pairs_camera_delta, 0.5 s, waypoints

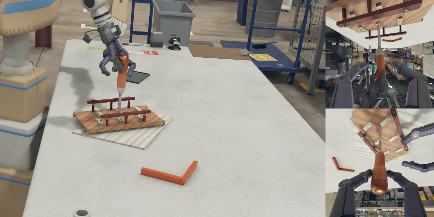R -135 -141 1772, 36 89 29, 14 -35 92, 29, tips 0 -23 145, 0 22 145. L -154 -123 1859, 15 64 -75, 98 2 21, 60, tips 0 39 146, 0 -37 147. Base. Camera 739, 9 -93 -36

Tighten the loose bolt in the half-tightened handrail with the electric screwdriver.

R: position x=+2 y=-13 z=-6 grip=-15 thumb thumb_x=+0 thumb_y=+23 thumb_z=-10 index index_x=+0 index_y=-32 index_z=-15 | L: position x=+0 y=+0 z=+0 grip=+1 thumb thumb_x=+0 thumb_y=+0 thumb_z=+0 index index_x=+0 index_y=+0 index_z=+0 | base forward=+0 left=+0 turn_left=+0.0
